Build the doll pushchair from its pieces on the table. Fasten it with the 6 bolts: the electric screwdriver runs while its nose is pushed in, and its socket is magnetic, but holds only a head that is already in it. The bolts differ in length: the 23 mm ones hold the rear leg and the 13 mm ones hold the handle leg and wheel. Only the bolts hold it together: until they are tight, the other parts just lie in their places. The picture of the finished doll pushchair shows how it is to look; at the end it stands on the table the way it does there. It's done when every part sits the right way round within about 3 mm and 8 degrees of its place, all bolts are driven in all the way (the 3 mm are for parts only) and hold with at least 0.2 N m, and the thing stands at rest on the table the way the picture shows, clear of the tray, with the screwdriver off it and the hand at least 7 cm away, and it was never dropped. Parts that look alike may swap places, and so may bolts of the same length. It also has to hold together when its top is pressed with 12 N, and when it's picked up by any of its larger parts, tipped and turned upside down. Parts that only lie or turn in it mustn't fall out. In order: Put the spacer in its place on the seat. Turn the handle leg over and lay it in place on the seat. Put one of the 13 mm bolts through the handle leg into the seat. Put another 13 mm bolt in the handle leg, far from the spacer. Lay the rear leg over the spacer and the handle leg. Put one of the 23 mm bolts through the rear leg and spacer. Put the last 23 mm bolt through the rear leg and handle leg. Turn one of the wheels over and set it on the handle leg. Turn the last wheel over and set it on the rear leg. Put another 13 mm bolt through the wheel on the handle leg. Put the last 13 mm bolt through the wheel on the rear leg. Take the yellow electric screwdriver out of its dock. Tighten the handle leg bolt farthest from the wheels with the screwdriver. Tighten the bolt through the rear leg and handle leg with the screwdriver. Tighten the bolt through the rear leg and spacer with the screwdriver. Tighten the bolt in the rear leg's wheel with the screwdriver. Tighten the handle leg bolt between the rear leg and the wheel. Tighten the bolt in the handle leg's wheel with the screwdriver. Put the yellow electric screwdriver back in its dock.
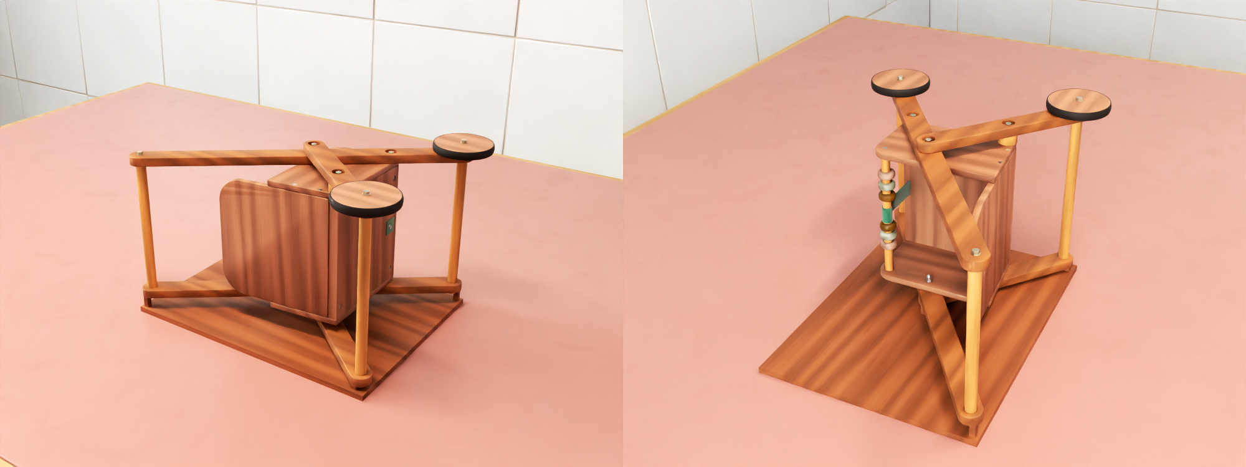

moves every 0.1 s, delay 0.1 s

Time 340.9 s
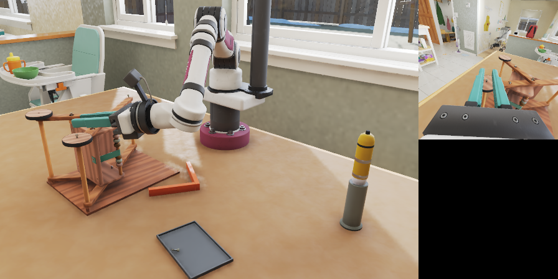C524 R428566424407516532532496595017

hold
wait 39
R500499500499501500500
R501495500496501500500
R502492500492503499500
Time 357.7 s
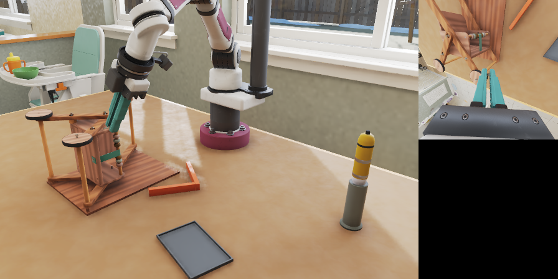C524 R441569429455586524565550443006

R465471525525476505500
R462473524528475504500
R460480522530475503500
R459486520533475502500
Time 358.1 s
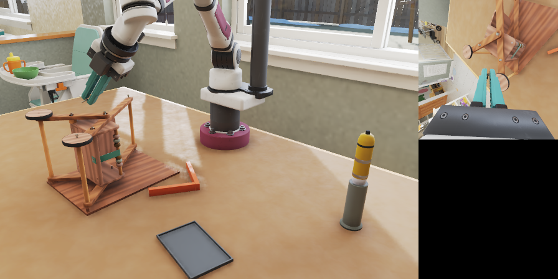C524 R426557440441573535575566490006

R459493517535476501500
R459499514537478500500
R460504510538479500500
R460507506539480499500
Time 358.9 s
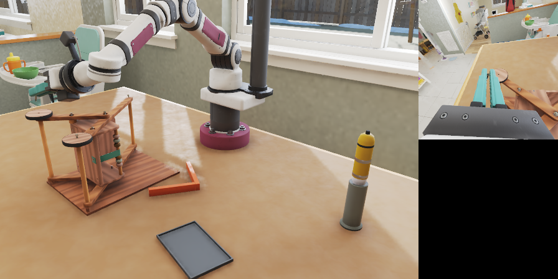C524 R392560447418528549554515583006

R482512497522493499500
R489508498514496499500
R495504499507498499500
hold
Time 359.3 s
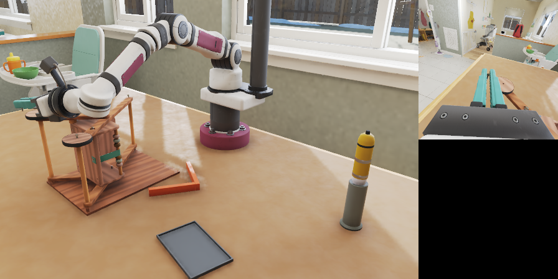C524 R386564445414516549548489587006

hold
hold
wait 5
R500501502
R501501505
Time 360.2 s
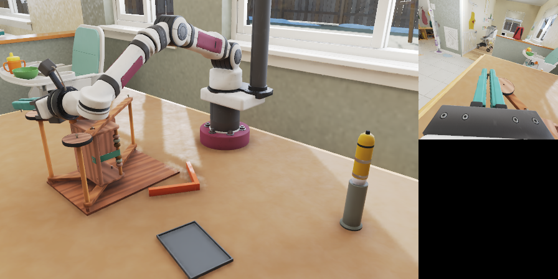C524 R386564445414515548547489588006

R502501509
R503502512
R505502514
R506502515
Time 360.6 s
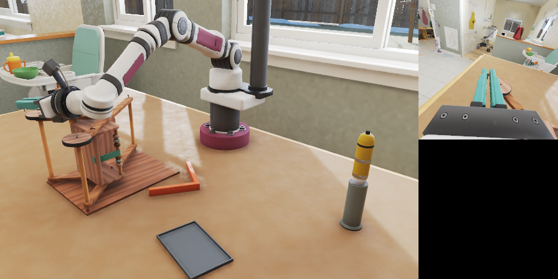C524 R386565449414515548547489588006

R505503516
R504504515
R504503513
R503503511
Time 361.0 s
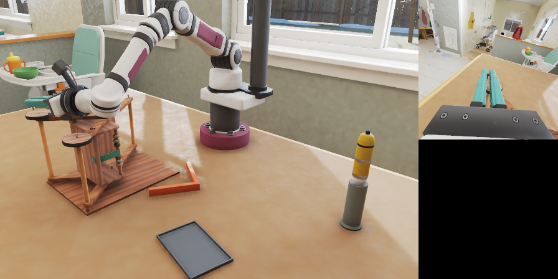C524 R388566456414515548547489588006

R502503507
R500504503
hold
R500502500
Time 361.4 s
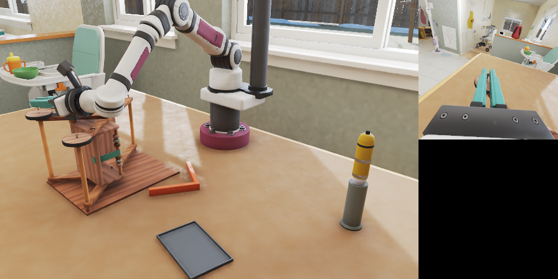C524 R389568458414515548547489587006

R500502500
R500503500
R500502500
R500502500
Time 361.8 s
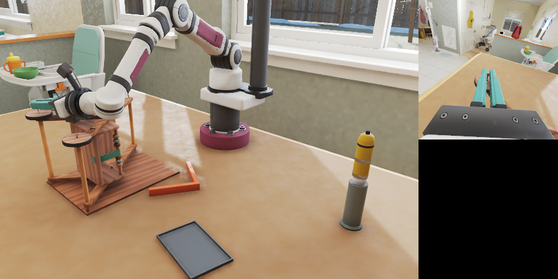C524 R389569458414515548547489588006

R500502500
R500502500
hold
R499501500
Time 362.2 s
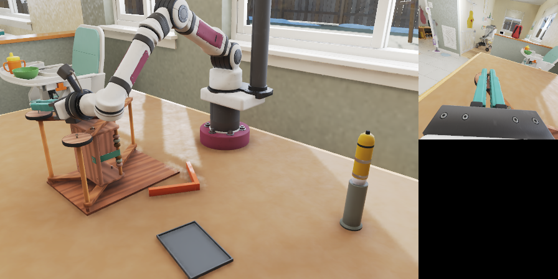C524 R389569458414515548547489588006

hold
hold
R500500500
hold
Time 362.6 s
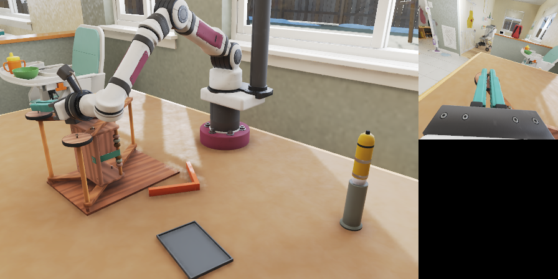C524 R389570458414515548547489587006

hold
hold
R500501500
R500502501
R500503501500500500514
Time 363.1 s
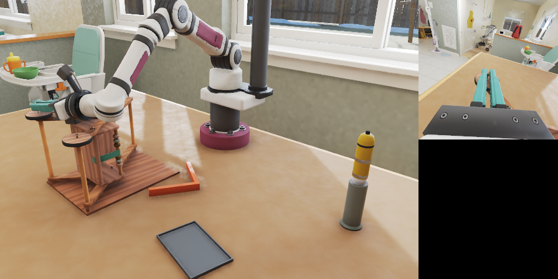C524 R389570458414515548547489588006

R500503500500500500508
R500502500500500500509
hold
hold
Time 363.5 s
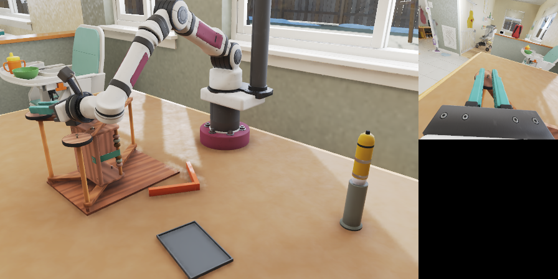C524 R389571458414515548547489588017

R500499500
R500497500
R501493499
R502489498
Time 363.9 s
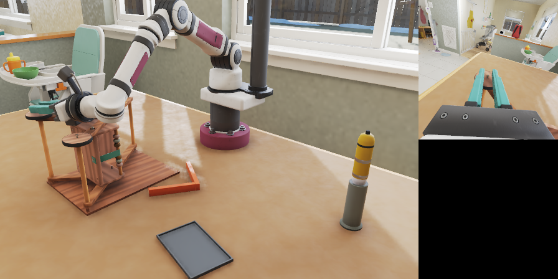C524 R389570458414515548547489588017

R504487498
R504488498
R504491498
R504493498
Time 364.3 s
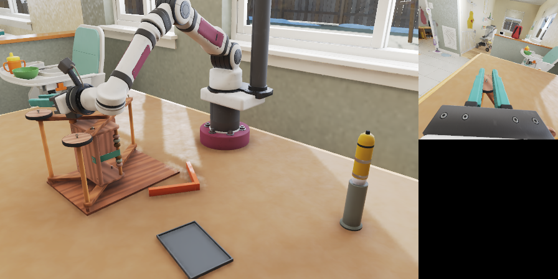C524 R391565457414516548547489588017

R503496499
hold
hold
hold
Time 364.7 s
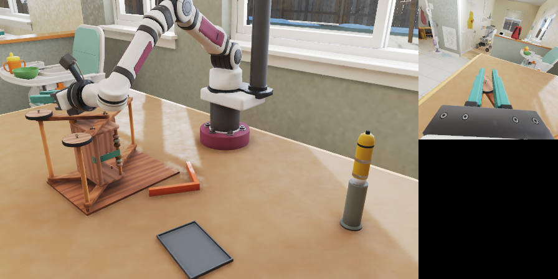C524 R391564457414515548547489588017

hold
hold
hold
hold
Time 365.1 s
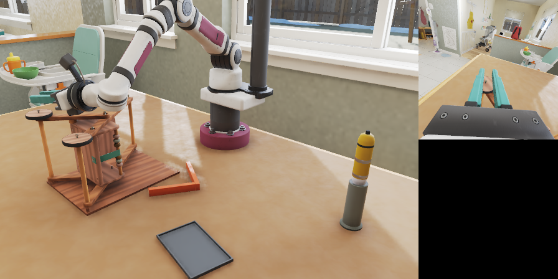C524 R391564457414515548547489588017

hold
hold
hold
hold
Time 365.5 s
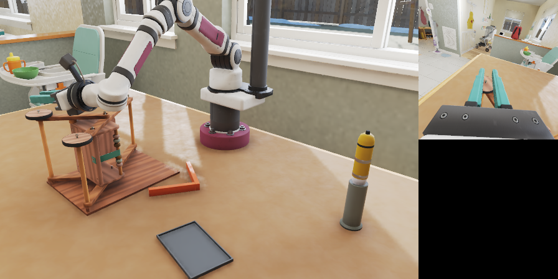C524 R391564457414515548547489588017

hold
hold
hold
hold
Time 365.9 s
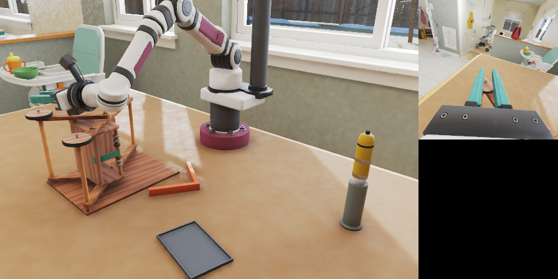C524 R391564457414515548547489588017

hold
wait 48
R501499500
R503496498500500499500
R506492496499500497505
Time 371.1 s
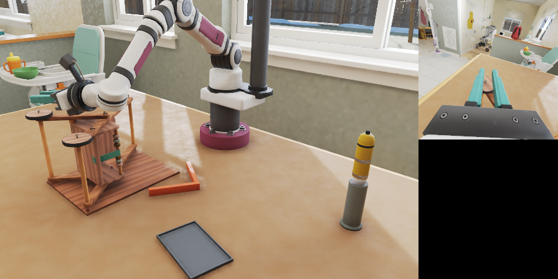C524 R392563457414516548547489588017

R513488493497501494500
R521487490496502491500
R531489485494501488500
R539493481493501485500
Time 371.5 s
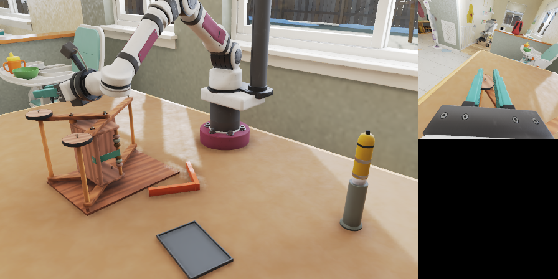C524 R401558453417529548547488588022

R545500479492500483500
R548507479492500482505
R548512479493500483500
R547515478493500483503
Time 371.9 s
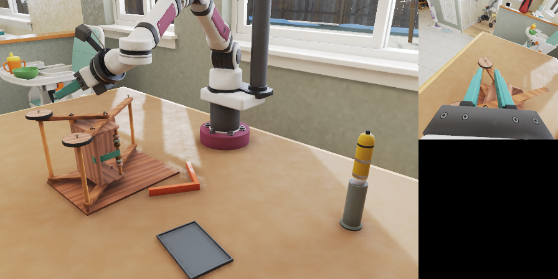C524 R418559445426550544544487589027

R546517478493499483500
R547518479494499484500
R548518481494499484500
R548518484494498484505
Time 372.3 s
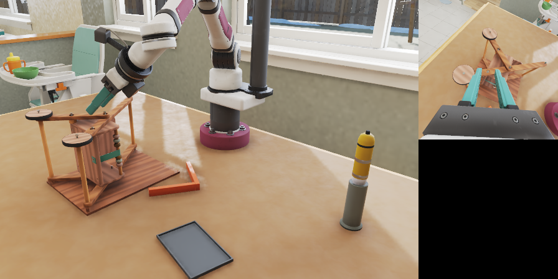C524 R438566436439569538539485591030

R549516484494498485500
R549514483494498485503
R549512483494498485500
R550511484494498485500
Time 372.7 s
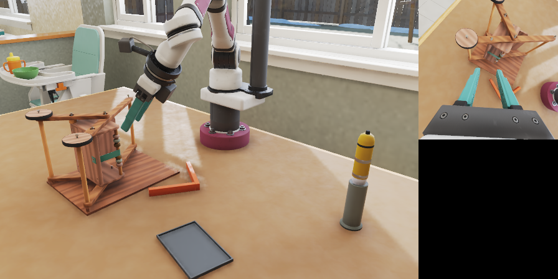C524 R458573429453583530532485593038

R550511485494498485500
R551511485494498485505
R551510486495498485500
R551508486495498485503
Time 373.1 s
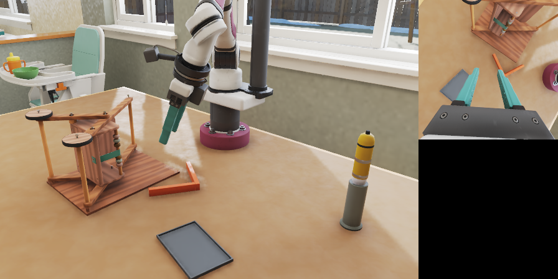C524 R480577423471593521526486596043

R552507487495497485500
R554506487494497485500
R555503488494498485500
R554500490495498485505
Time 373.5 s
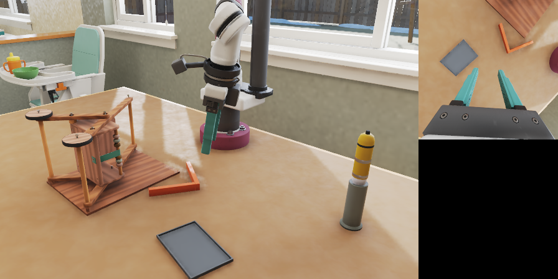C524 R505580417492599513519489598046

R553500490495497485500
R553500490495497485503
R554499492495498485500
R554497493495498485500
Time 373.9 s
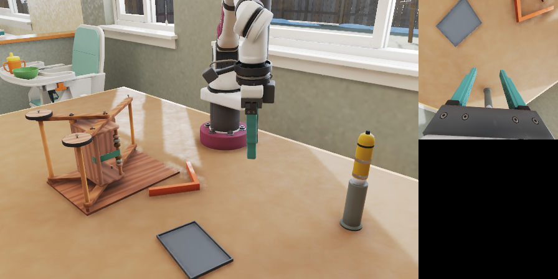C524 R528580414512599506513492599054

R553496493496498485500
R552496494496498485505
R552494496495497484500
R551492498495497484503
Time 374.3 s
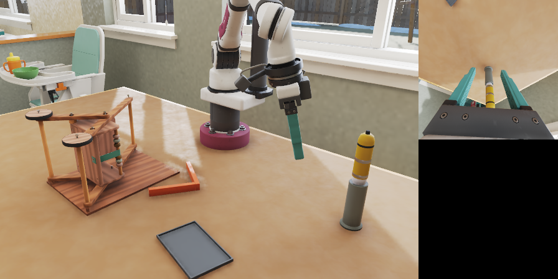C524 R547579412529596502508495600059

R545490499496498486500
R538490499497499488500
R527492500498499491500
R518495501499500494500
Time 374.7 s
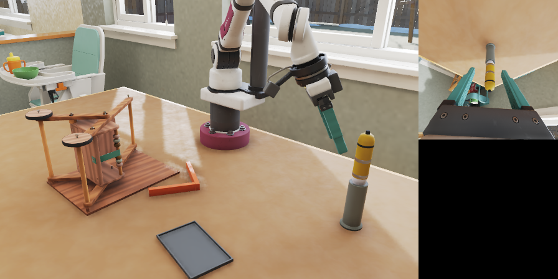C524 R566574412547589499504499600062

R509497501
R503499500500500498500
hold
R500500500
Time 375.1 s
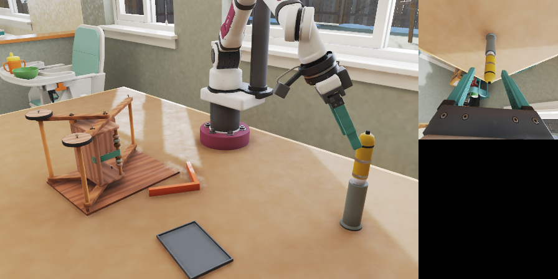C524 R569574412549587498504499600062

hold
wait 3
R502503501
R504506501
R508511502
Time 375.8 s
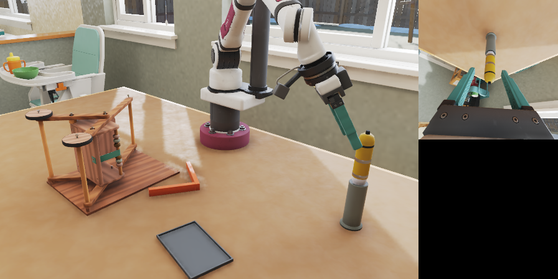C524 R569575412550587498504499600062

R511516503
R513519502
R513521501
R512520500
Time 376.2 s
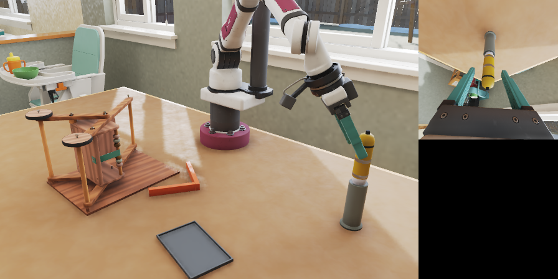C524 R574581413549587499504499600062

R510517499
R508512498
R506509499
R504506500
